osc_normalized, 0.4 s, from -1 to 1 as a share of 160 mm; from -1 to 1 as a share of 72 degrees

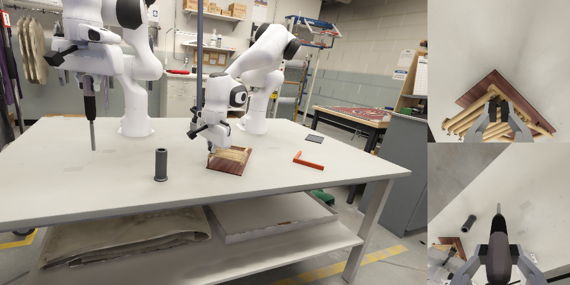R 577 -508 308, 0 0 -100, -61 -79 0, 27. L 509 -105 79, 1 0 -100, -98 -20 -1, 6. Camera 1293 -425 406, -87 36 -33, 35 93 10

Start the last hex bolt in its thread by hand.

[0.000, 0.000, 0.000, 0.000, 0.000, 0.000, 1.00, -0.001, -0.007, 0.021, 0.000, 0.002, -0.025, 0.84]
